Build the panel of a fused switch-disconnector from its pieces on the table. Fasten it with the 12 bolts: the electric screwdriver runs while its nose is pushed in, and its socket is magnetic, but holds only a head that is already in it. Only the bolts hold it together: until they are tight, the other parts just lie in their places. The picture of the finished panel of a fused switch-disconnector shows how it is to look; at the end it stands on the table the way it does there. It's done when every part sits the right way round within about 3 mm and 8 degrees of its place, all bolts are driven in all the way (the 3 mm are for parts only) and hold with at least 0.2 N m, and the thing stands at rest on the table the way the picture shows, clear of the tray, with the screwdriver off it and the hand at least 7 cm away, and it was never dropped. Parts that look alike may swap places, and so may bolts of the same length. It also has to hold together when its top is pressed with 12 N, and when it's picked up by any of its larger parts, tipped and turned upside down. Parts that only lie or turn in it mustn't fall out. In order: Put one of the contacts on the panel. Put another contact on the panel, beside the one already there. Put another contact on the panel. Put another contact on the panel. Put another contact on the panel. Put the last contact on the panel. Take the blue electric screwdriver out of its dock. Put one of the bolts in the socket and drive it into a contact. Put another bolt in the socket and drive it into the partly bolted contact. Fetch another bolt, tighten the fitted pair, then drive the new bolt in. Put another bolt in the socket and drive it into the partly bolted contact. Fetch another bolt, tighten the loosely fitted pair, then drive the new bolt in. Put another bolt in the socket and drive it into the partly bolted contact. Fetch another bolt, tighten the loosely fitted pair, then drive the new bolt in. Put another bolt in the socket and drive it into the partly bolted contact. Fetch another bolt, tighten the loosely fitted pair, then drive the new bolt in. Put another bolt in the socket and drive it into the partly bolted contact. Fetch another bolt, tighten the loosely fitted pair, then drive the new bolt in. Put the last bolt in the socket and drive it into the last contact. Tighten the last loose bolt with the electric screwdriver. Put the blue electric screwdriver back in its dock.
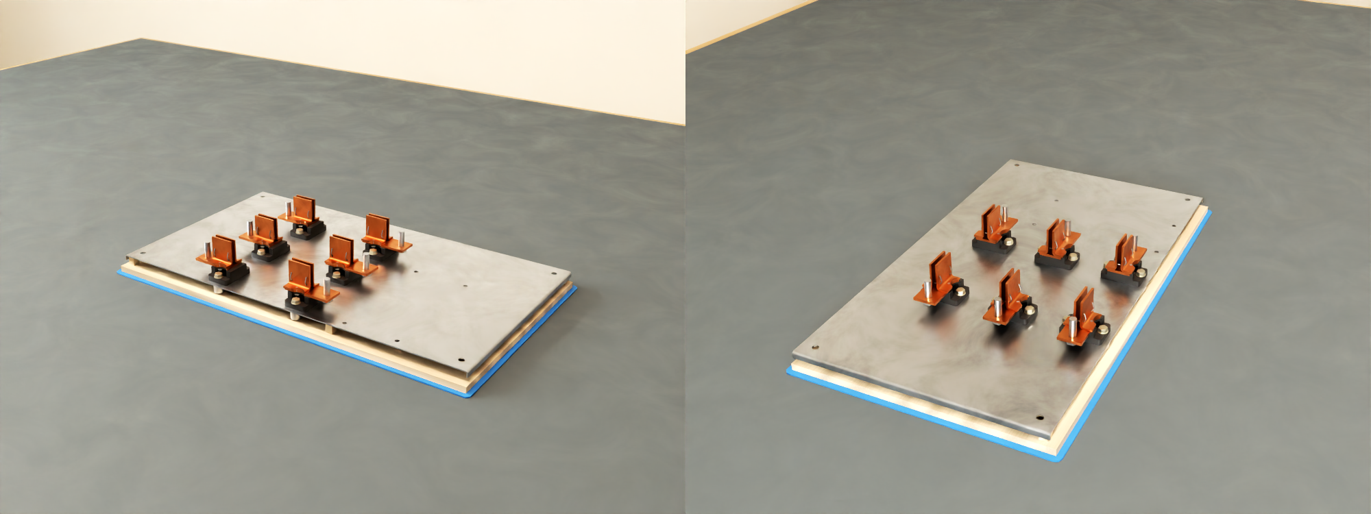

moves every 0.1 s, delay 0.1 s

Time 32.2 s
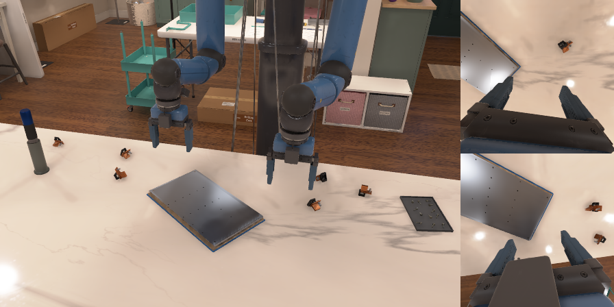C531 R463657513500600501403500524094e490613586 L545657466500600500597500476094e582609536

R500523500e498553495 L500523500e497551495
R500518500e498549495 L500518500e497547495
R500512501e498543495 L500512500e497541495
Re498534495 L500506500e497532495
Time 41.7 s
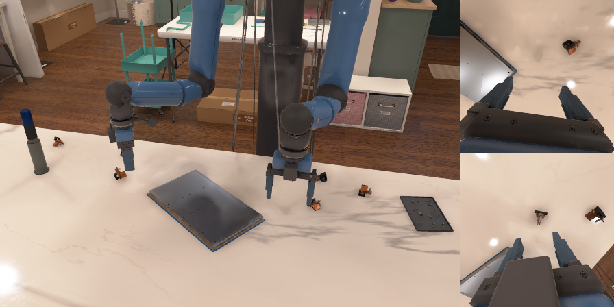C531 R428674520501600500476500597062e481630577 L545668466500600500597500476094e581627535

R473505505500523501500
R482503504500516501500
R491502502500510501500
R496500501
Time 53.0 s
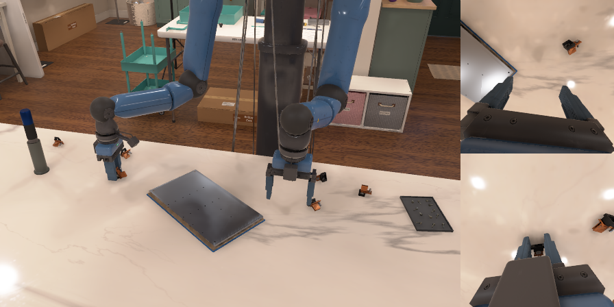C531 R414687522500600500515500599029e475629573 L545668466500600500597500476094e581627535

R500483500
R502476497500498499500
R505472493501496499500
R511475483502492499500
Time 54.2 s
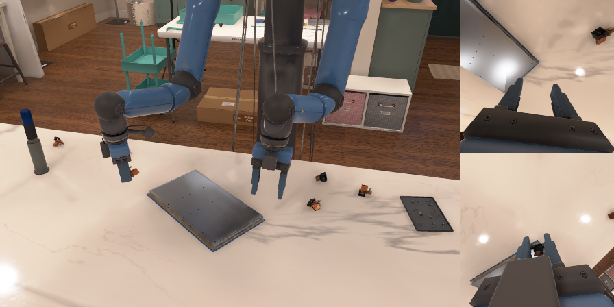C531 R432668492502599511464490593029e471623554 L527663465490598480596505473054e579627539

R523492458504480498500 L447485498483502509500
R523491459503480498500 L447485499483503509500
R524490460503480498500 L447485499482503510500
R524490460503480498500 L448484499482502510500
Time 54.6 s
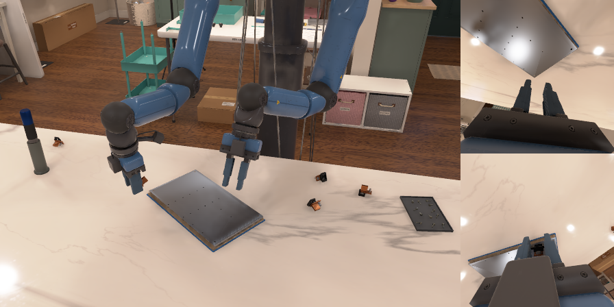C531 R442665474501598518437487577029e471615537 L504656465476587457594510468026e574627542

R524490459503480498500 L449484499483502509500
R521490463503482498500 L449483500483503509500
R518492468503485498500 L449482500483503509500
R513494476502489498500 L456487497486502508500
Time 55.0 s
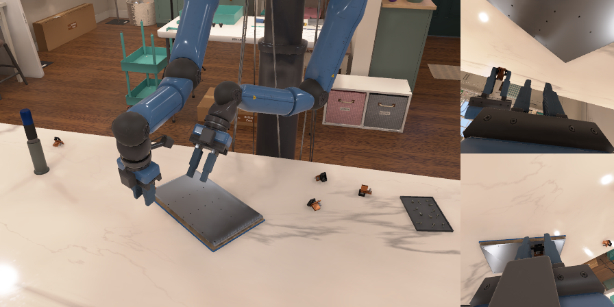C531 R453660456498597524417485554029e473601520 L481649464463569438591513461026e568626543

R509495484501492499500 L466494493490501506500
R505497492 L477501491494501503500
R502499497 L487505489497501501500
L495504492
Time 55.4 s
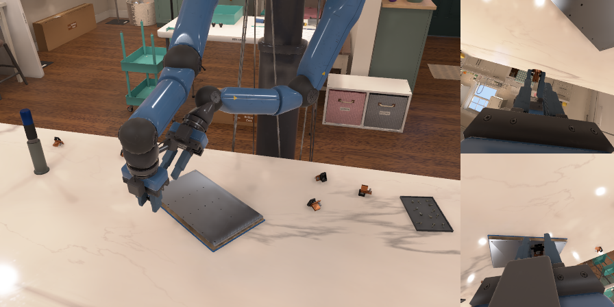C531 R457659449496597526411485543029e475590511 L465646462457555429589515457026e561623542

L499502497
hold
hold
R500499501500499500500
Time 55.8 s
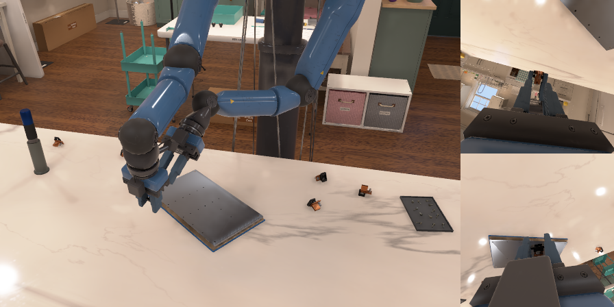C531 R457659448497597526411485543029e475590511 L464648460456555429589515457026e559622541

hold
R500500500500500500500
hold
hold
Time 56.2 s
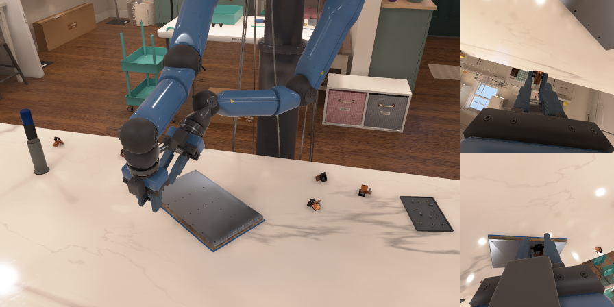C531 R457659449496597526411485543029e475590511 L464648460456555429589515457026e559622541

hold
L500499500
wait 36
L499501498
L497505494
L495508489
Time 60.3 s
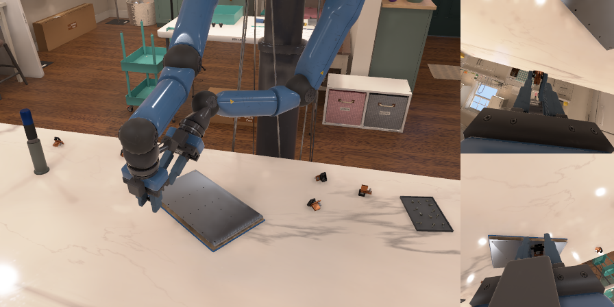C531 R457659449496597526411485543029e475590511 L464648459456555429589515457026e559622540

L493509487499500500500
L493509488
L494507490
L496505493
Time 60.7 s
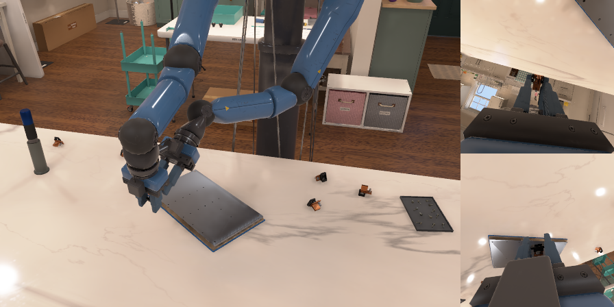C531 R457659449496597526411485543029e475590511 L461652454456554428589514457026e555619537

L498502497
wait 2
L500499501500500500480
hold
L500500500
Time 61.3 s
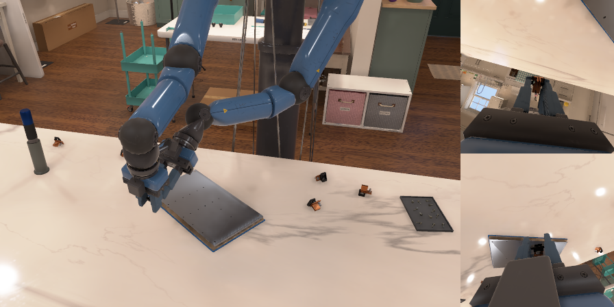C531 R457659449496597526411485543029e475590511 L460653453456554428589514457026e554618536

hold
hold
hold
hold
L500499500500500500497
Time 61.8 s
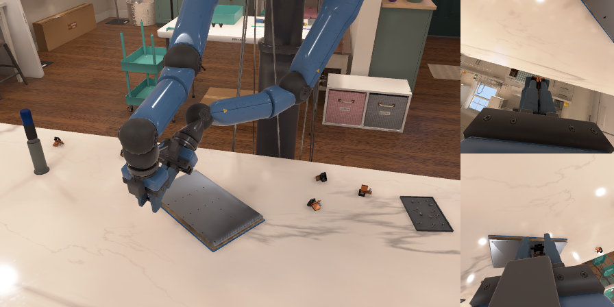C531 R457659449496597526411485543029e475590511 L460653452456554428589514457007e554618536

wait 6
R500500500500500500529
hold
hold
hold
hold
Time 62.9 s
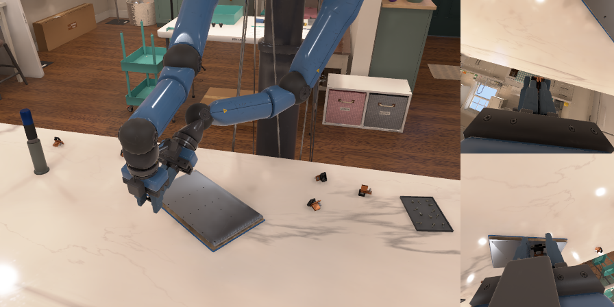C531 R457659448497597526411485543042e475590511 L460653452456554428589514457007e554618536

hold
hold
hold
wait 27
R500492499
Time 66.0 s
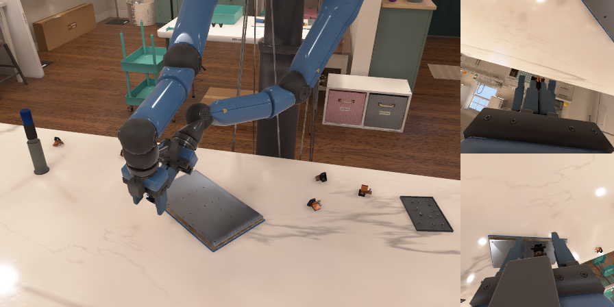C531 R457659448496597526411485543058e475590511 L460653452456554428589514457007e554618536

R500483496500500500504 L501500501
R496479495499497500500 L504498505501499500500
R489480497499493499500 L508494511
R477492504499485498500 L514496516506494500500
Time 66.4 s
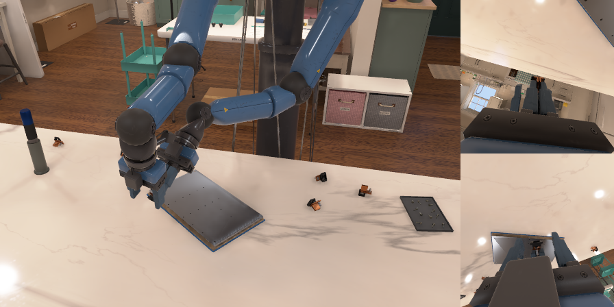C531 R456652447496597525409486540062e475589511 L461653454457555428589515458007e554618536

R465506511497477496500 L520502520512488500500
R460516522497474496500 L524508522518482500500
R462518530497474496500 L528513523523478500500
R468517536497476497500 L529516523526476500500
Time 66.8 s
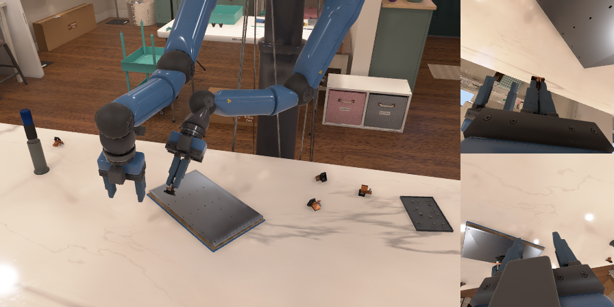C531 R441655454494598519401492508062e469596517 L470654463471569434596521480007e557621539

R473515539497478497500 L529516524526475500500
R477514543498479497500 L529514525526475500500
R480513546498481498500 L529513525527475500500
R483511548498483498500 L529513526527475500500
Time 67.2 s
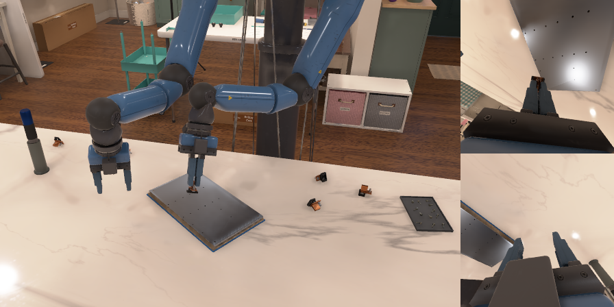C531 R429662471494599512403497475062e466611534 L483661473490591459595521524007e556620538

R485510548498484498500 L528513527526475500500
R486510548499485498500 L524514524523478499500
R487510550499485498500 L519514518518483499500
R488509550499486498500 L512514511512489500500
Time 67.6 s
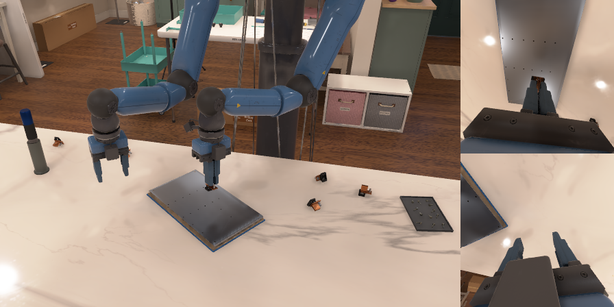C531 R422666493494600507412499452062e468622552 L494667484499600492580506560007e558620535

R490509549499487498500 L505513506506495500500
R491509550499488498500 L501509502502498500500
R491509551499488498500
R492508551499488499500
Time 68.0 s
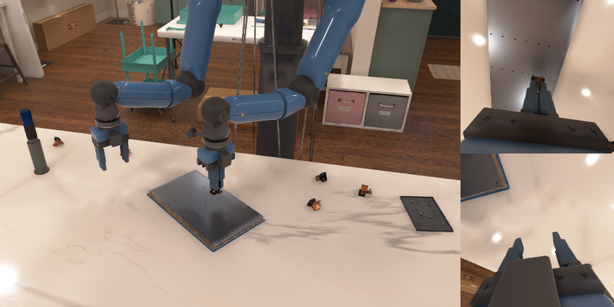C531 R418670515497600504423500436062e473628568 L496672486499600500575501566007e560620534

R494507551499489499500
R495506551499489499500 L501500500
R495506552499489499500
R496506549500490499500
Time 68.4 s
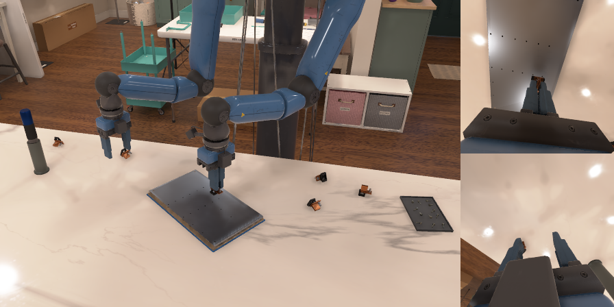C531 R415673537498600501436499423062e481631579 L496672486499600500575501566007e560620534

R497507543500492499500
R497506533500494499500
R497503522500495499500
R498501512
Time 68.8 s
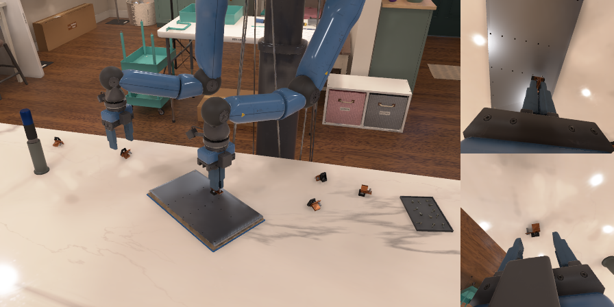C531 R414676554500600499445499416062e487631584 L496672486499600500575501566007e560620534

hold
hold
hold
hold
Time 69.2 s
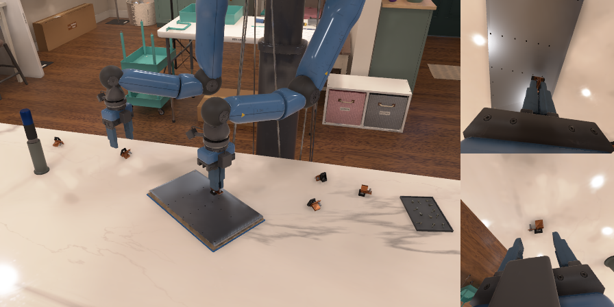C531 R413676556500600500446500416062e487631585 L496672486499600500575501566007e560620534

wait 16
L500502501
L499506501
L499510501
L500512500501500500500
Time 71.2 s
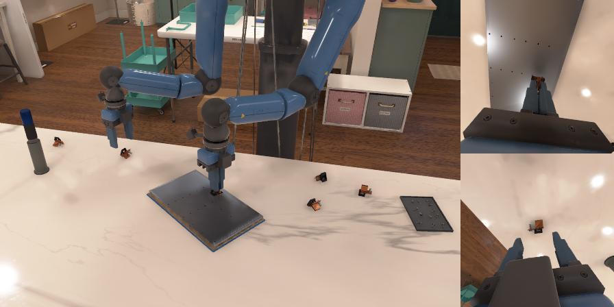C531 R413676556500600500446500416062e487631585 L496673486499600500575501566007e560620534

L501511500
L500509500
L500508500
L500506500
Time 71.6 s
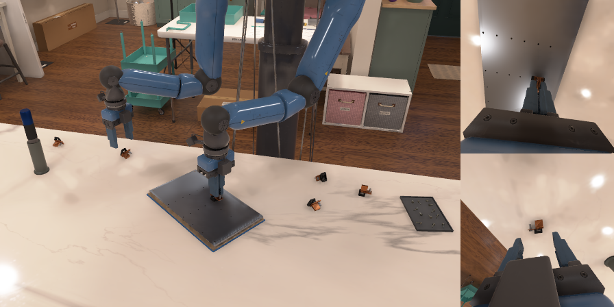C531 R413676556500600500446500416062e487631585 L496678486500600501575500566007e560620534

L500503500
hold
hold
hold
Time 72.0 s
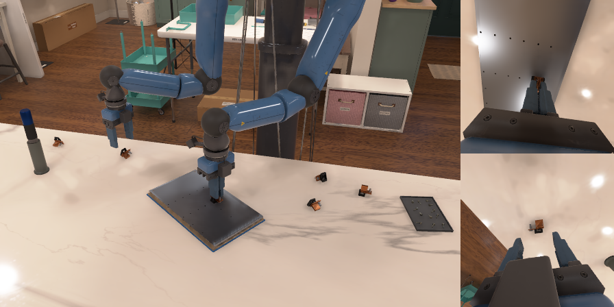C531 R413676556500600500446500416062e487631585 L496679486499600501575500566007e560620534

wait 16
L500503500500500500527
hold
hold
hold
hold
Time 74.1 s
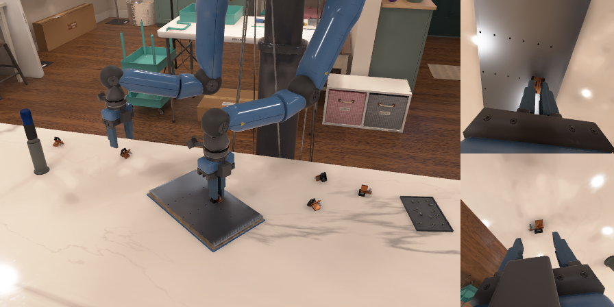C531 R413676556500600500446500416062e487631585 L496680486500600500575500566021e560620534

hold
L501499500
hold
hold
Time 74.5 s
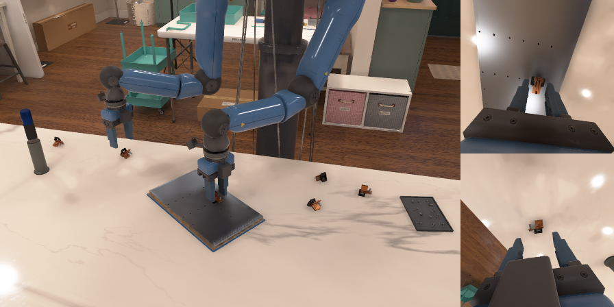C531 R413676556500600500446500416062e487631585 L496680486499600501575500566034e560620534

hold
hold
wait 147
R500502500 L500498500
R500509501500502500500 L500493500
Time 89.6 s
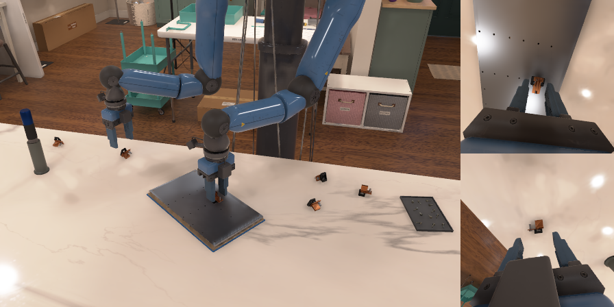C531 R413676556500600500446500416062e487631585 L496680486500600501575500566034e560620534

R501516501500503500500 L500487500
R501519501500503500500 L500482501
R501518501 L500480501
R500515500 L500484500
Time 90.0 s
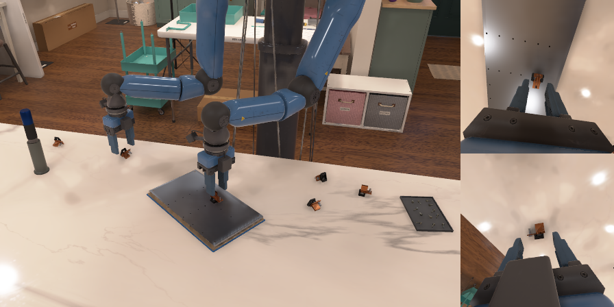C531 R414683557500600500443500418062e488631585 L496674486499600500575500566034e560620534

R500512500 L501489500
R500506500 L501495500
hold
hold
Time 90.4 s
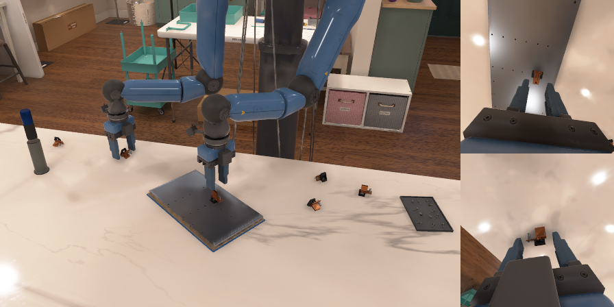C531 R414687557500600500443500418062e488631585 L497670486499600500575500566034e560620534

R500499500500500500460
R500500500500500500460
R500500500500500500460
hold
R500499500500500500460
R500499500500500500490 L500499500
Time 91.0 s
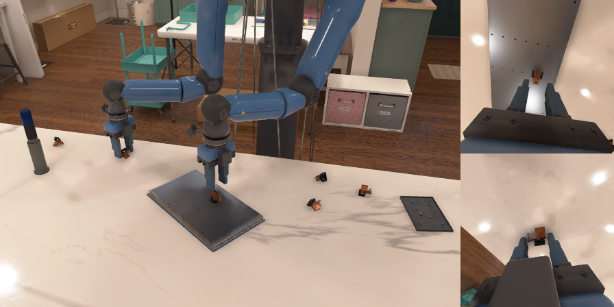C531 R414687557500600500443500418042e488631585 L497670486500600501575500566034e560620534

R500500500500500500490
R500500500500500500490
hold
hold
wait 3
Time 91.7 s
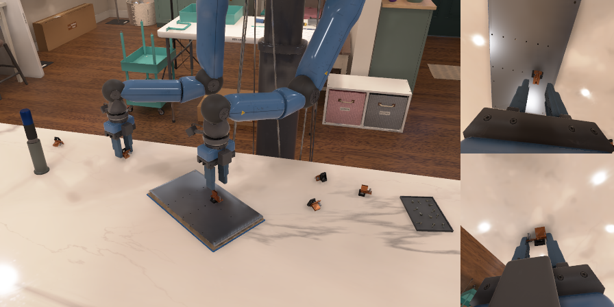C531 R414687557500600500443500418037e488631585 L496670486500600501575500566034e560620534

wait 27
R500498500 L499500500500500501492
R500491500 L494497500503497504500
R501482499 L488494501507494507500
R502475495497500500500 L480491502511491512500
R503472489493499500500 L474489502515488516500
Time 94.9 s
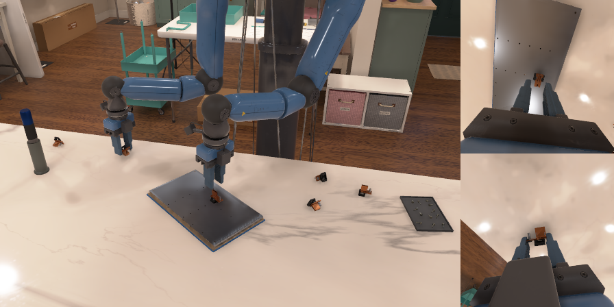C531 R414683557500600500443500418037e488631585 L494669486494600505572501569026e559619532

R506474476486497500500 L469486502517485519500
R510479463478496500500 L465484502519484521500
R514484455472495500500 L464483502520483522500
R516488450468495500500 L464481501520483522500
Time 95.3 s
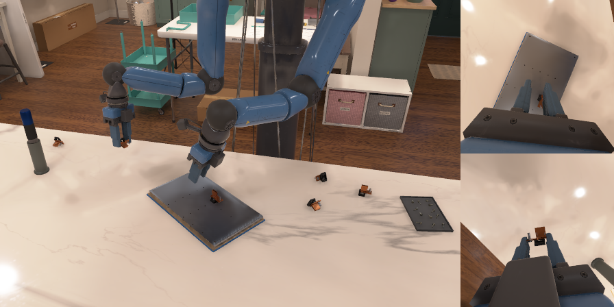C531 R416672546500598479446483418037e490631586 L480663487464590525556499583026e559617527

R516488448467494499500 L465481501519483522500
R516487449467494499500 L466481500519483522500
R517486449466494500500 L466481499520483522500
R518485449466495500500 L467482499519484521500
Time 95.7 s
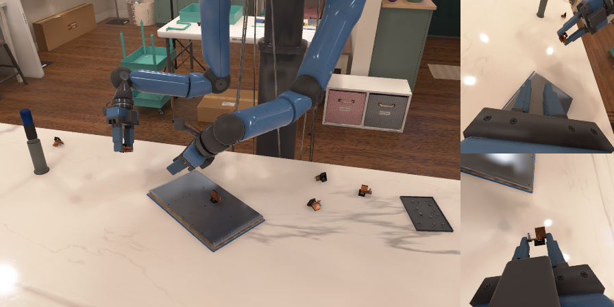C531 R423667524505578437452446430037e495631588 L465655487431564535535488593026e560617525

R517485450467495500500 L471488501514487516500
R517486454468495500500 L475495504509491510500
R514487461471496500500 L480500505504496506500
R511489468476496500500 L486502505
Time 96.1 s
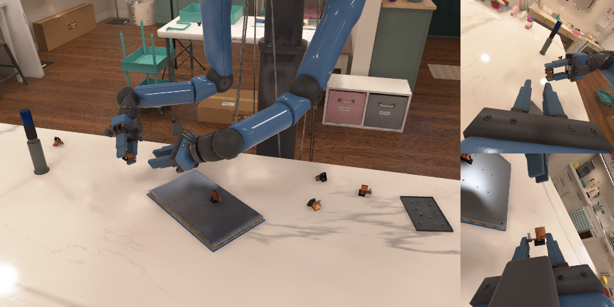C531 R431660502511539409457419460037e497631589 L452650488413538531522474594026e559617525

R508492476482497500500 L492502503500499501500
R506494483488498500500
R504497492494499500500
hold
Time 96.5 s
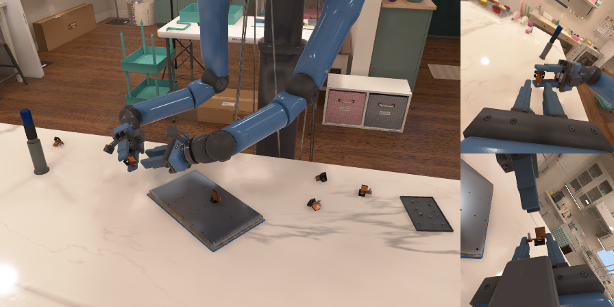C531 R435656491516512402459411482037e493631588 L448651489411535530521473594026e557616525

hold
R500500500
hold
hold
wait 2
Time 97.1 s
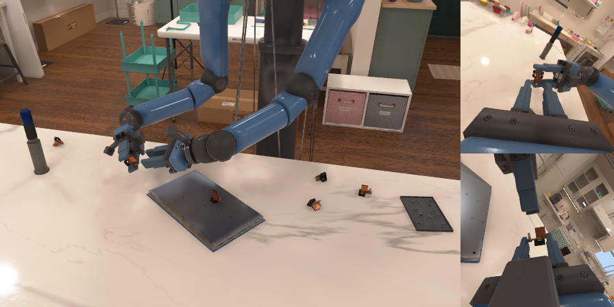C531 R435656491516511402459410484037e493631588 L448650489411535530521473594026e557616525

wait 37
L497501501
L491503503
L487505505
L484507507
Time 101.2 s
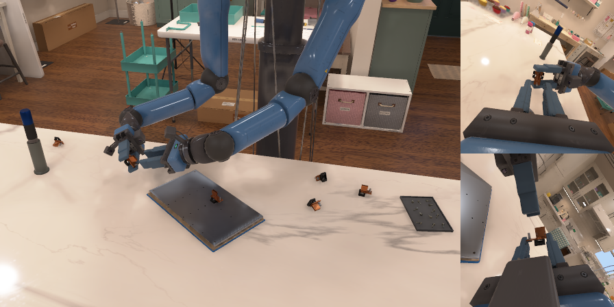C531 R435656491516511402459410484037e493631588 L447651489411535530521473594026e556615525

L485506506
L488505505
L492503503
L497501501
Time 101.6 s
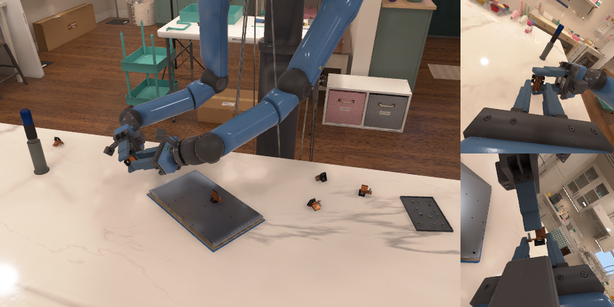C531 R435656491516511402459410484037e493631588 L440654492411535530521473594026e551611524

hold
L500499500500500500480
L500500500
hold
hold
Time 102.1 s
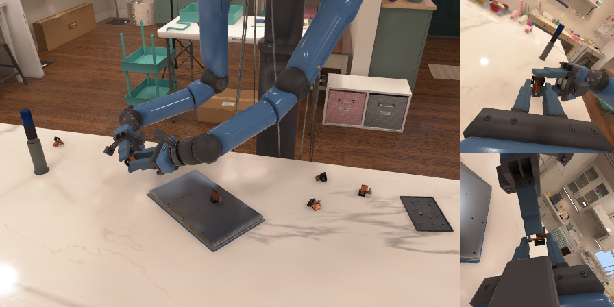C531 R435656491516511402459410484037e493631588 L439654492411535530521473594026e550611523

hold
hold
hold
L500499500500500500497
